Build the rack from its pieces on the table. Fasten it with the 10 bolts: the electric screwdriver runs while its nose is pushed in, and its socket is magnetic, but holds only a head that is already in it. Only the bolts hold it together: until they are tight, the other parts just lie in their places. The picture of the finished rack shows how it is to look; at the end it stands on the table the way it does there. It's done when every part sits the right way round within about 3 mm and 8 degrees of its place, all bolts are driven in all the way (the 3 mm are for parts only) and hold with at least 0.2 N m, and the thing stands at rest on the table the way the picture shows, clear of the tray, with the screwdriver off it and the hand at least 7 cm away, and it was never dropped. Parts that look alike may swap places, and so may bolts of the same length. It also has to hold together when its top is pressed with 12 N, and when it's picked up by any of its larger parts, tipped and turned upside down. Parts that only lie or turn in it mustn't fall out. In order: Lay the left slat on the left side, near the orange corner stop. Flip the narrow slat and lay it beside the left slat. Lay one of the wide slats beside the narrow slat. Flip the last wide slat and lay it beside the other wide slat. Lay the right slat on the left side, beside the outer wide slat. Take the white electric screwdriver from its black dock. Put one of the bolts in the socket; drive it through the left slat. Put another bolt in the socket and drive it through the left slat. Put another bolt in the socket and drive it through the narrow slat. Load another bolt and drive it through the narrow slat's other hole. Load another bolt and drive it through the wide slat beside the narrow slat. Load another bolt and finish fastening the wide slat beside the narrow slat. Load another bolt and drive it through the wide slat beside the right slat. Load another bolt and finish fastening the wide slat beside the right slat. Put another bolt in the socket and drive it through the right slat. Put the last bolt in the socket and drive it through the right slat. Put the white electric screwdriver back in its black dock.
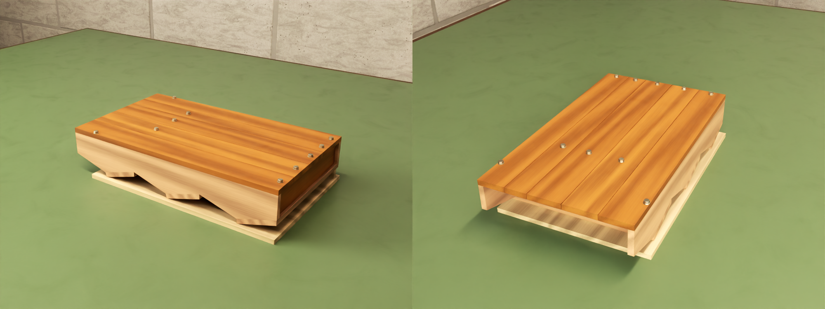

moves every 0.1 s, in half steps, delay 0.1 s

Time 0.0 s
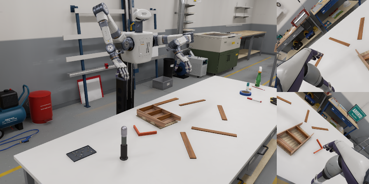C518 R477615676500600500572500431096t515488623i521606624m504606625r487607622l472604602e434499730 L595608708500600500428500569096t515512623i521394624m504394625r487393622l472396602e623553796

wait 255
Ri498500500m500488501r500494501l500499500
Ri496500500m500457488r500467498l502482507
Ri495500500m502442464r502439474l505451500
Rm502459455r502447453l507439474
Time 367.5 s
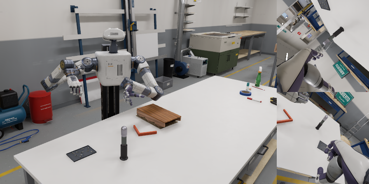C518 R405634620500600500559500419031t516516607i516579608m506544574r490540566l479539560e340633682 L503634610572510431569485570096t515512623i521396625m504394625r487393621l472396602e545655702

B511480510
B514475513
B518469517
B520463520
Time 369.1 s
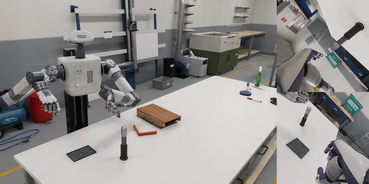C518 R385634548500600500579500439031t516516607i516579608m506544574r490540566l479539560e306633593 L481635565588510454547485587096t515512623i521396625m504394625r487393621l472396602e499656668

B516429533
B514432531
B512435530
B509438529
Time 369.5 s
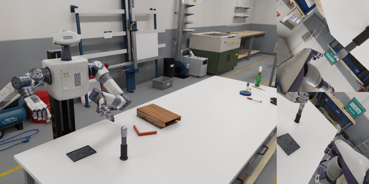C518 R378634526500600500585500447031t516516607i516579608m506544574r490540566l479539560e296633563 L472635552592510463539485591096t515512623i521396625m504394625r487393621l472396602e480656656

B508442527
B507447524
B504452522
B502458519
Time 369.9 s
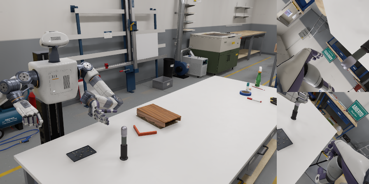C518 R373634510500600500588500453031t516516607i516579608m506544574r490540566l479539560e288633539 L465635543595510470532485594096t515512623i521396625m504394625r487393621l472396602e465655647

B502464517
B502471513
B501478511
B500485507
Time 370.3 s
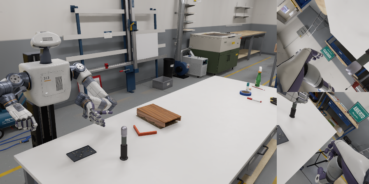C518 R370634501500600500590500457031t516516607i516579608m506544574r490540566l479539560e283633525 L460635539596510474527485595096t515512623i521396625m504394625r487393621l472396602e454655641

B500492504
hold
hold
hold
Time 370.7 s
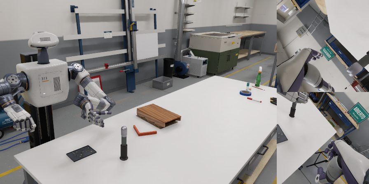C518 R370634500500600500591500458031t516516607i516579608m506544574r490540566l479539560e282633522 L459635538596510475526485595096t515512623i521396625m504394625r487393621l472396602e451655640

hold
hold
hold
hold
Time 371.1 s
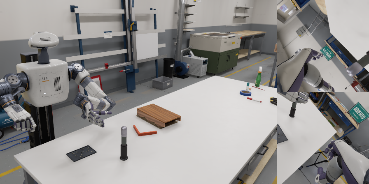C518 R370634500500600500591500458031t516516607i516579608m506544574r490540566l479539560e282633522 L460635538596510475526485595096t515512623i521396625m504394625r487393621l472396602e452656640

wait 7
L501500502
L506504507
L514514513
L523532514500498500500
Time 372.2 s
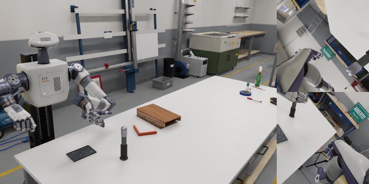C518 R370634499500600500591500458031t516516607i516579608m506544574r490540566l479539560e282633522 L460635539596510475526485595096t515512623i521396625m504394625r487393621l472396602e452656641

L529552514
L532574509500498500500
L530590504
L529594498
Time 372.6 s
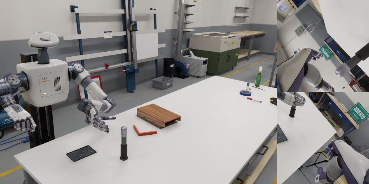C518 R370634500500600500591500458031t516516607i516579608m506544574r490540566l479539560e282633522 L466646541597510476525485596096t515512623i521396625m504394625r487393621l472396602e452659647

L526588497
L524574497
L520560498
L516542497
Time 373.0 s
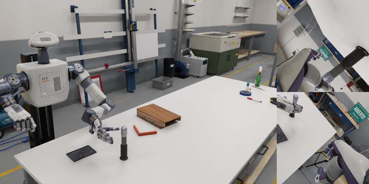C518 R370634500500600500591500458031t516516607i516579608m506544574r490540566l479539560e282633522 L471662541597510477525485596096t515512623i521396625m504394625r487393621l472396602e450664653

L510528497
L506512498
hold
hold
